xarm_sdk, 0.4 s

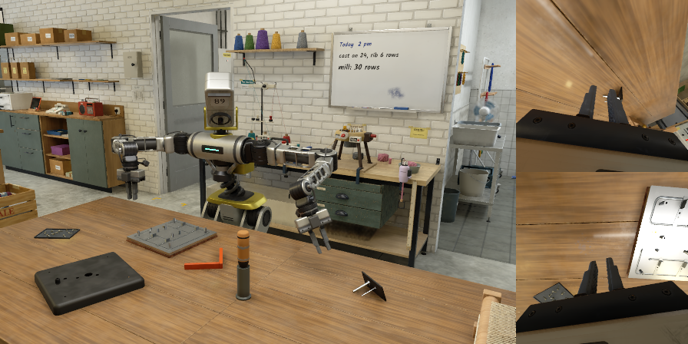R 372 -238 142, 1 0 -100, -17 98 0, 17. L 359 634 97, 5 46 -89, -60 72 33, 21. Base. Camera 1572 1087 666, -84 -49 -24, -50 86 0
right.set_servo_cartesian([371.6, -238.3, 141.8, 180.0, 0.5, -170.0])
right.set_gripper_position(132)
left.set_servo_cartesian([359.3, 634.0, 97.3, 159.4, 18.2, -147.0])
left.set_gripper_position(165)
base.move(0.0, 0.0, 0.0)

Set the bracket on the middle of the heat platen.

right.set_servo_cartesian([371.8, -238.3, 141.7, 180.0, 0.5, -170.0])
left.set_servo_cartesian([371.3, 724.1, 94.3, 157.6, 21.8, -141.9])
